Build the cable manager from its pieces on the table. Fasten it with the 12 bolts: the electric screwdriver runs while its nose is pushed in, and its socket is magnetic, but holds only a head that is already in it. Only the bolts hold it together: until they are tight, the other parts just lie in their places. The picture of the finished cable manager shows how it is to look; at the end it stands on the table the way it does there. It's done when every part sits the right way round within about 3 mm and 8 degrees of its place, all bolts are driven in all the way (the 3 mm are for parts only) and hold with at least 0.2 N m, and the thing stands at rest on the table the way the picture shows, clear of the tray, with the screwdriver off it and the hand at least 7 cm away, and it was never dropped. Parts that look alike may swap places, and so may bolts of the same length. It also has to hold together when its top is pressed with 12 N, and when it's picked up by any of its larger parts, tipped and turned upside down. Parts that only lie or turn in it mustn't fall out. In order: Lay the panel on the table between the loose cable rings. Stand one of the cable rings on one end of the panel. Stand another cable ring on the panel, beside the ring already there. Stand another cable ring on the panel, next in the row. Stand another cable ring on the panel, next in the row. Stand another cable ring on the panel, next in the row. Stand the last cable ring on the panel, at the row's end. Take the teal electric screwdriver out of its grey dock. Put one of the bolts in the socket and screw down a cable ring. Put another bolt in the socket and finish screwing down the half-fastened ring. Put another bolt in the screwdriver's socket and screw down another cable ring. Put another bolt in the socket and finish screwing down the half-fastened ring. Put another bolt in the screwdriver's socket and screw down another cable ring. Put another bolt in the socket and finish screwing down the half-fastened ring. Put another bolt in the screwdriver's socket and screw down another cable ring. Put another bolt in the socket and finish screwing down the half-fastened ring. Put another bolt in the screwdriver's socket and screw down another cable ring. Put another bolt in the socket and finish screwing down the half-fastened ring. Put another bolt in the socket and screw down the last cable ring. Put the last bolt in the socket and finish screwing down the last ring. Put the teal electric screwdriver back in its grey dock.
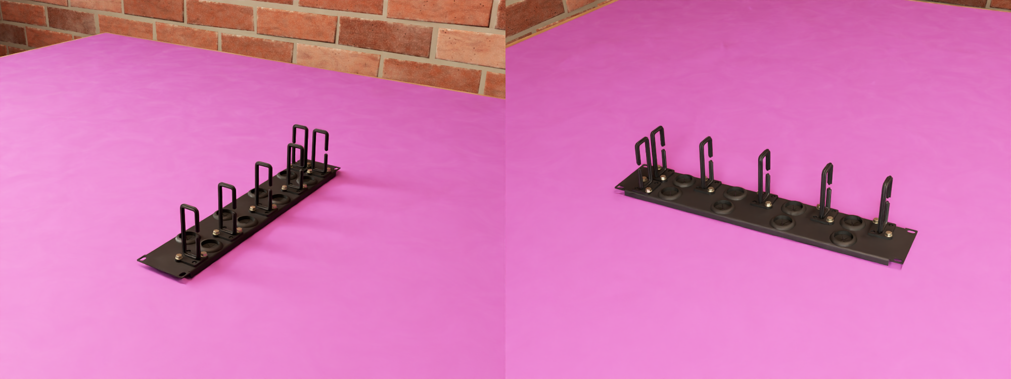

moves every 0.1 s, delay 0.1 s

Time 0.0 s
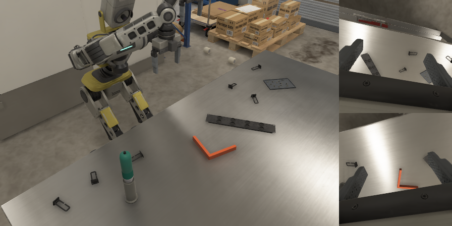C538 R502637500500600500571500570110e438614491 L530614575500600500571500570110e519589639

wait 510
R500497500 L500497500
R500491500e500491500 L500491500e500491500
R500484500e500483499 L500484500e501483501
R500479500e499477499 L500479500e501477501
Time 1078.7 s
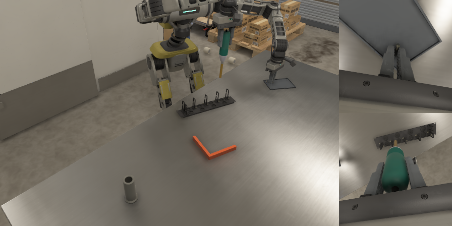C538 R562622520501600500409501459036e495588538 L646705579499600500428500431007e649628648

hold
hold
L500501500500500500493
hold
L500501500
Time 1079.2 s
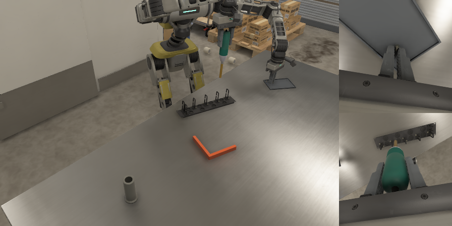C538 R562622520501600500409501459036e495588538 L646705579500600500428500431001e649628648

hold
hold
hold
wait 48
R509504504 L500497500
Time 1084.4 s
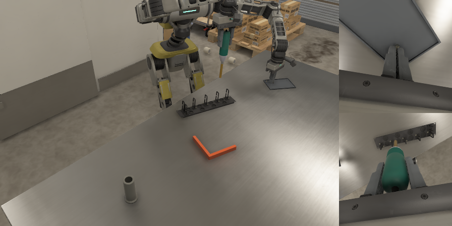C538 R562622520501600500409501459036e495588538 L646705579499600500428500431002e649628648

R522512510 L500493500
R521512510 L494488495498504503500
R509505505 L485484489496510507500
L473483481493518510500e501495494
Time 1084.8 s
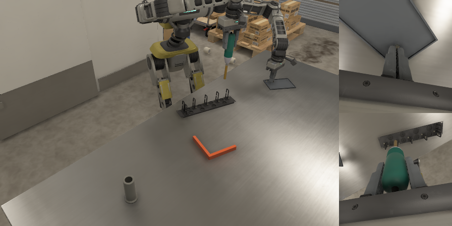C538 R569626523500600500409500459036e500590540 L645702578498600499426497433002e649627648

L463486474490524513500
L460488472487526515500
L460489472485526515500
L459488471483526514500
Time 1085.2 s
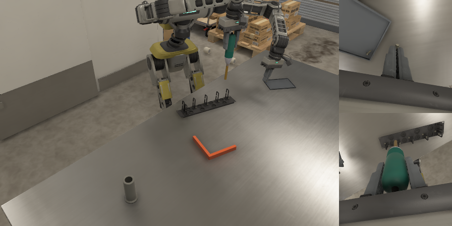C538 R569626523501600500409501459036e501590540 L631696568477597489411475462002e649627644

L459487471481526513500
L461486470479524512500
L461486469478523511500
L461487469477522510500
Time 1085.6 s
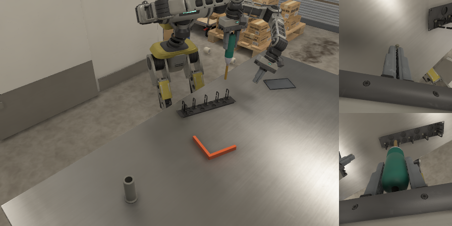C538 R569626523501600500409501459036e501590540 L613690555453585477412453508002e648631638

L463488469475521510500
L464488470473520509500
L464486472472518508500
L463485472471516508500
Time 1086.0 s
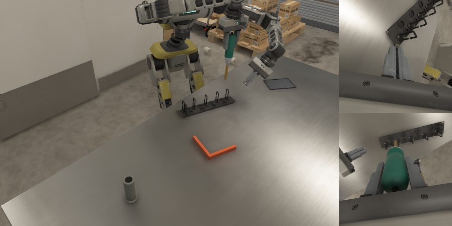C538 R569626523501600500409501459036e500590540 L597684541432566467429452552002e644639630

L462486472470515507500
L462486473469512507500
L462485473469510506500
L469487478475508505500
